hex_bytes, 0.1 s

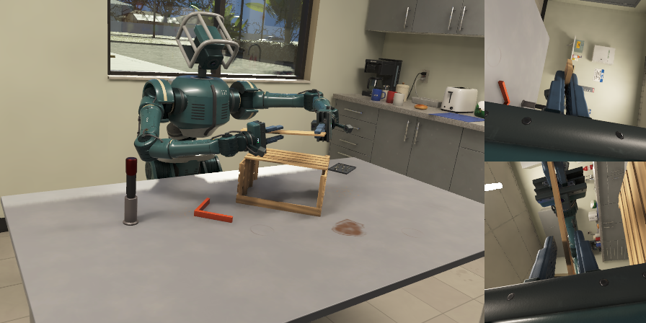R 159 316 1504, 84 -17 51, 15 98 9, 25. L 288 300 1459, -37 14 -92, -15 -98 -9, 5. Base. Camera 589, 2 28 96, 100 -8 0

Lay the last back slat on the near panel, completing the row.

800800800800800800FEE800800800800800800FEE800800800
